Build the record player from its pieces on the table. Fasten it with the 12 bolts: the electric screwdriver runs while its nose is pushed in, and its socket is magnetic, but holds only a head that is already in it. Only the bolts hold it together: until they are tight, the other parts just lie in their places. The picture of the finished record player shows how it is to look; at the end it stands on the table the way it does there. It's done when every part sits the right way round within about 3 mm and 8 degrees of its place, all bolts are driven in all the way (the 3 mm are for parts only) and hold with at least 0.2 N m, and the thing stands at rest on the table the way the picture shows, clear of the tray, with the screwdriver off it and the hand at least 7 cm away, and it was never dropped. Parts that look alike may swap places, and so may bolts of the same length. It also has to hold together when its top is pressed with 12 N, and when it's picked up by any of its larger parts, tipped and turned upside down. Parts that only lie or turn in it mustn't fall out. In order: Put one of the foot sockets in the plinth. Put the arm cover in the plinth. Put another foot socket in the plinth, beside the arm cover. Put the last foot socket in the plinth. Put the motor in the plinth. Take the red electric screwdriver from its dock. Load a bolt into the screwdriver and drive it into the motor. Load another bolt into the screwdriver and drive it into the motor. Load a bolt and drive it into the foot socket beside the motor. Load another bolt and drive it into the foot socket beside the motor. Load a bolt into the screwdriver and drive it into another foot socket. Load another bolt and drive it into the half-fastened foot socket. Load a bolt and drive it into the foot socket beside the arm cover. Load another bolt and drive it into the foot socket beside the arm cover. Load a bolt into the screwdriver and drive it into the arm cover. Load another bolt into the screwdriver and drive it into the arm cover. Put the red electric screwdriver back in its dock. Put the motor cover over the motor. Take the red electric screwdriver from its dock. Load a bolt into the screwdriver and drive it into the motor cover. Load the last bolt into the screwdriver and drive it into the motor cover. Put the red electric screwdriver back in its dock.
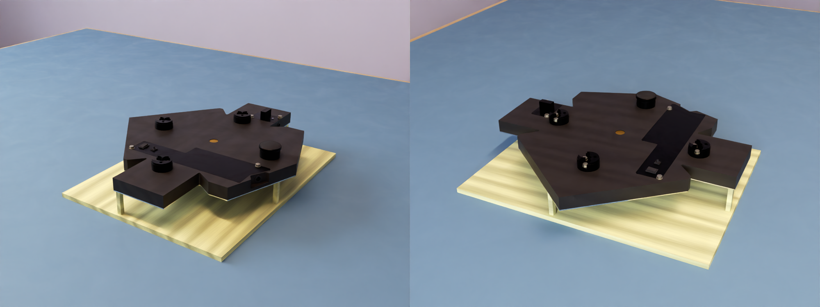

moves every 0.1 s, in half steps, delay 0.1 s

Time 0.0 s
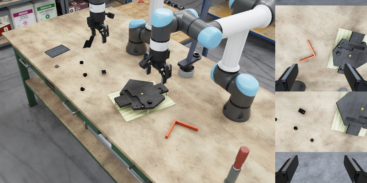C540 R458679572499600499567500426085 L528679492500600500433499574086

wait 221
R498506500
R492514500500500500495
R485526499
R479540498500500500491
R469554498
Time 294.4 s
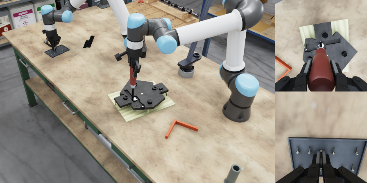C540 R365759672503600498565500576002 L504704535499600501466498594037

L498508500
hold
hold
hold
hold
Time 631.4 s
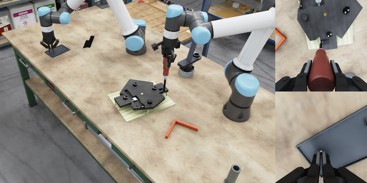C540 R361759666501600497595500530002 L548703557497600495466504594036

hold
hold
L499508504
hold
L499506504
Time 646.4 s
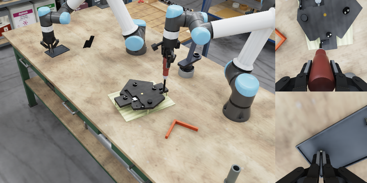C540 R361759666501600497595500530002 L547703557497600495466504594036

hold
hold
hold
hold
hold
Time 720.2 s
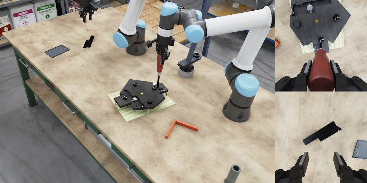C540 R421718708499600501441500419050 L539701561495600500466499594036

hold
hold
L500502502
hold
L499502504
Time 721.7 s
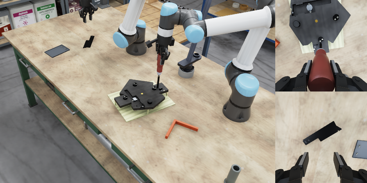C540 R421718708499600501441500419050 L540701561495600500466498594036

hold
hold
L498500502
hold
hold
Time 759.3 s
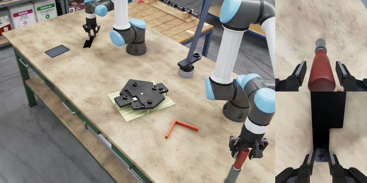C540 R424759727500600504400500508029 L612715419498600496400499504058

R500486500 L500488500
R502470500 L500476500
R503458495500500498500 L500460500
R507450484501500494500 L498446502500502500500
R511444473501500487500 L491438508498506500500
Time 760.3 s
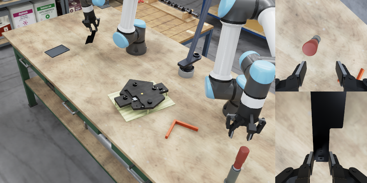C540 R431740711522597506403522507029 L605694428498599488402501521058

R542474407502498459500 L435496579481542498500
R543474403501500457500 L434500583479544498500
R541474405500500459500 L435502581479544498495
R541476405500500459500 L435502581479544498500
R541478404500500459500 L435500581479544498500
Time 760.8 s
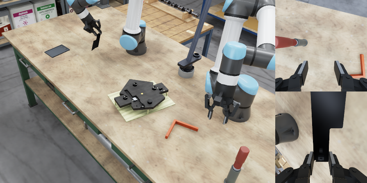C540 R442733686555583509416554506029 L587693449493595471418511556053

R537476404501500457500 L435500579482542500500
R537474404501500457500 L435500579482544500500
R539474404499500457500 L435500579479544498500
R539474404500500459500 L435500579479544498500
R540476406502500459500 L432502578481544498500
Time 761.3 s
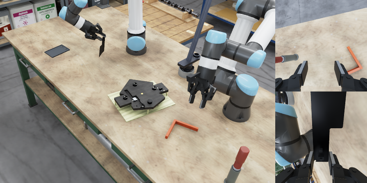C540 R453726660580558512441580506029 L570693471480589458446526580053

R540476406502500459500 L432502578481544498496
R537476404501502457500 L433500581479544498500
R537476402501502457500 L436496583480544500500
R535476403502500459500 L436500583482544500500
R535476405502500459500 L435502581481544498500
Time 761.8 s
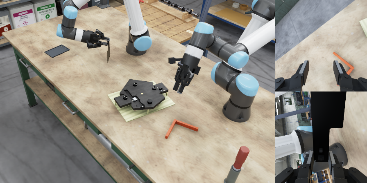C540 R463719635596526514473596507029 L552693493464580453482544588049

R535476405504502458500 L435502581479544498500
R535476403504502458500 L435502579479544498500
R537476402504500458500 L433502579481544498500
R541476402503500456500 L429502582481544498495
R539474404504502458500 L429502582482544500500
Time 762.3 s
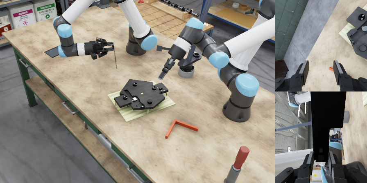C540 R472712609598490517508599509029 L534693516448573456518560578049

R538474406504502458500 L429500580480544500500
R537476402504500458500 L429500582479546498500
R533478403505500458500 L431500580481544498500
R534478407505500458500 L431500582481544498500
R532478418504502462500 L433500579482544500500
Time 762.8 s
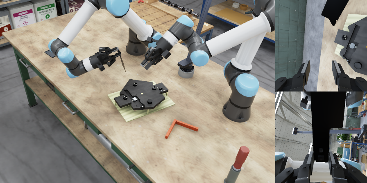C540 R482704583588456518542590512029 L516693538434567467547572551044

R526482431504502469500 L436500577482544500500
R523486442505502474500 L439502572484542499500
R516490460504500481500 L448500564485534499500
R509494474501500487500 L460500551488526501495
R503500487 L471498535492520500500
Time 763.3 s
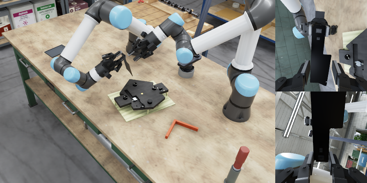C540 R488700568576437517561578513029 L501693558426564481561577520042

L481498518496512501500
L489498506500506500500
hold
hold
hold
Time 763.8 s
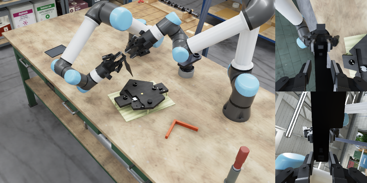C540 R488700567575436517563577513029 L497693562424564485562577513039

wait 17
L498502500
L496506499
L491508498498500502500
L489510498499500504500
L487512497
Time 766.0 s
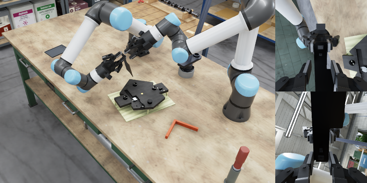C540 R488700567575436517563577513029 L496694562424563485562578513039

L485512497498498502500
L487508497
L489508498
L494504499
L496502499
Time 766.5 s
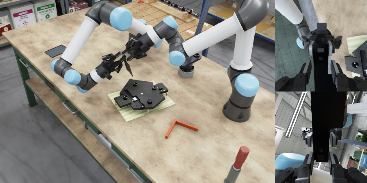C540 R488700567575436517563577513029 L493696561423562483560579513039

hold
L498502500
hold
hold
hold
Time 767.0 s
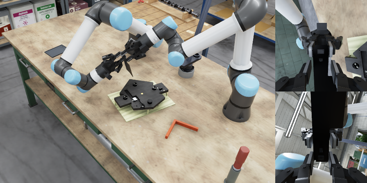C540 R488700567575436517563577513029 L492697561423562483560579513039

hold
hold
hold
hold
hold
L500500500500500500461
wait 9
R500498500500500500515
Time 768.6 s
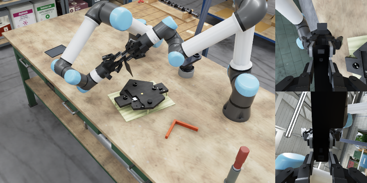C540 R488700567575436517563577513029 L492697561423561483560579513028

R500498500500500500511
hold
hold
hold
hold
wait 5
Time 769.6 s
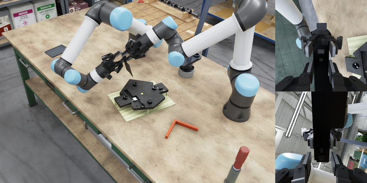C540 R488700567575436517563577513040 L492697561423562483560579513028

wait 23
R500502498 L502500500
R496504499 L504498501
R490508500 L506500499501500496500
R480512504501500504500 L509512494504496489500
R472518512500500508500 L510526490508494480500
R461522527497500515500 L511542485510490471500
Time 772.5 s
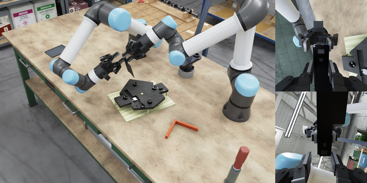C540 R485702568576438517561578514040 L494699560427566483564575515028

R453524540496500521496 L512558479514488460500
R444524555496502529500 L512576471520484449500
R440526566495502536500 L511586467523482442500
R438524572494500538500 L511592465523482442500
R438524574494500540494 L510592469521482444500
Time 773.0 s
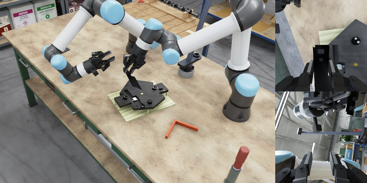C540 R471709582589458517541591510036 L497718553463592489585539535028

R439524578495500542500 L507582476518484451500
R441524578495500542500 L504570481513488463500
R439524578493500542500 L503560485509492474500
R436524577495498542495 L500548492507496484500
R433524579495498542500 L501538496
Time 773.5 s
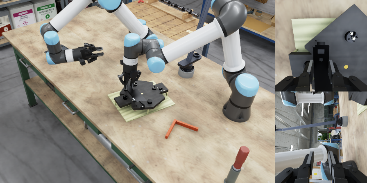C540 R454716603598494517505600506024 L498738548499600499588502548028

R434526577495500542500 L500526498
R434526577493500542500 L500518500
R432526578495498542495 L500510500
R434526573495498542500 L500504500
R434526573495498542500
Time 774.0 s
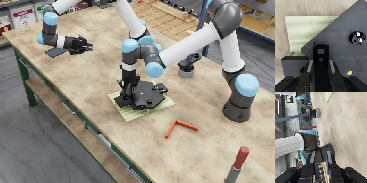C540 R436723624594531515468595502020 L498744547500600500588500548028

R434524575495498542500
R436524575495498542495
R436524575495500542500
R434524577495500542500
R434524575495498542500
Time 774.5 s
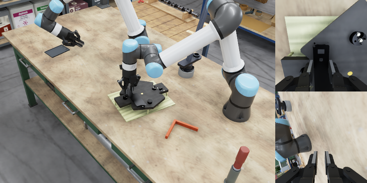C540 R418730644576564512436577498015 L498744547500600500588500548028

R432524576495498542495
R432526574496500542500
R430526574496500542500
R432526574495498542500
R432526576495498544500
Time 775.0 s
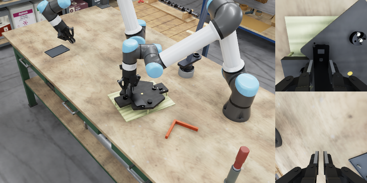C540 R399736665548587508413548496009 L498744547500600500588500548028

R432526576495500544500
R436524573496500542503
R441526570496500540503
R447528560497500533503
R456530546498498527495
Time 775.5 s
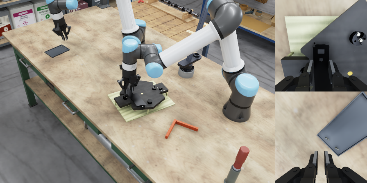C540 R382743684514599503401514496012 L498744547500600500588500548028

R466530532498498521488
R479528519499500515500
R490526510500500508500
R496522503
R498514498500498502500
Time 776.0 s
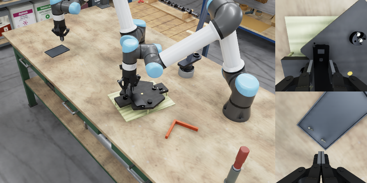C540 R375750691501600502400501496000 L498744547500600500588500548028

R500506498
hold
hold
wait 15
L502500502502500502500
L502502500
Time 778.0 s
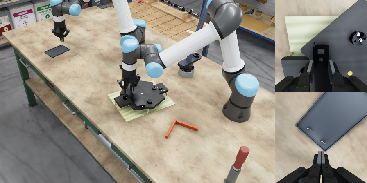C540 R375751691500600502400500495000 L498744547500600500588500548028

L502504500502500502500
L500506500
L500506500502500502500
L500506500
L500504500
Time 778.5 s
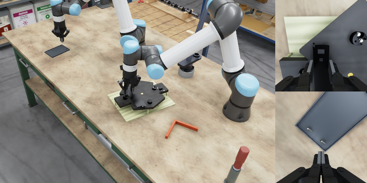C540 R375751691500600502400500495000 L498745547499600502588500548028

hold
L500502500
hold
hold
hold
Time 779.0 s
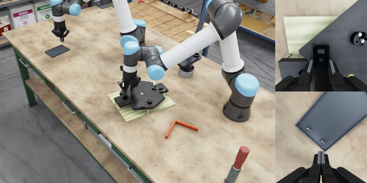C540 R375751691500600502400500495000 L498746547499600503588500548028

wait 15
L500500500500498500514
L500500500500498500509
hold
hold
hold
hold
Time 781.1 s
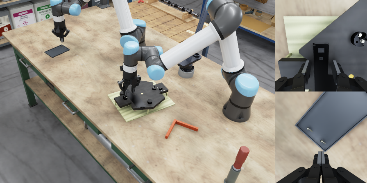C540 R375751691500600502400500495000 L498746547499600503587500549039

hold
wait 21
L500496500500502500500
L502492498500502500492
L501488496
L501490494500500498484
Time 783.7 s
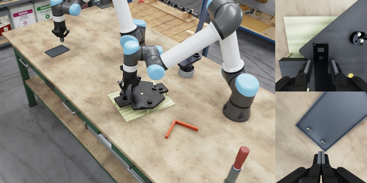C540 R375751691500600502400500495000 L499745547499600503588500548029

L498494490498500498500
L499500488
L500502490498498498500
L498504492498498498487
L499504496498500498500
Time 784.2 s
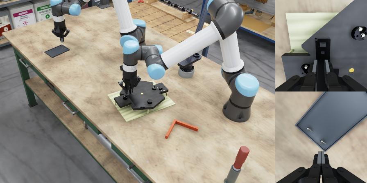C540 R375751691500600502400500495000 L499744545500600501587500549013

L500504498
hold
hold
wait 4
L500502500
L500504500
